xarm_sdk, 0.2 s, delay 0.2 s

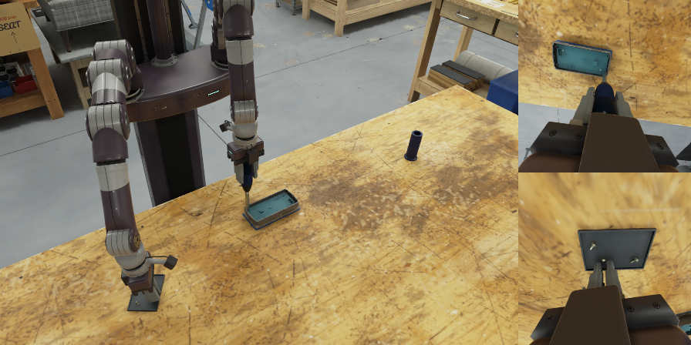R 546 -338 783, 6 14 -99, -92 40 0, 10. L 416 31 933, 0 1 -100, -1 -100 -1, 37. Base. Camera 1256 -453 1767, -65 41 -65, 53 84 0
right.set_servo_cartesian([545.8, -338.0, 783.1, 179.8, 8.9, -113.7])
right.set_gripper_position(87)
left.set_servo_cartesian([416.0, 30.6, 932.7, -179.7, -0.3, -0.4])
left.set_gripper_position(335)
base.move(0.0, 0.0, 0.0)

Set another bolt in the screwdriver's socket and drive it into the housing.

right.set_servo_cartesian([546.1, -336.9, 776.2, 179.8, 9.2, -113.7])
right.set_gripper_position(89)
left.set_servo_cartesian([414.8, 30.6, 926.9, -180.0, -0.3, -0.3])
left.set_gripper_position(248)
base.move(-0.1, -0.1, 0.0)
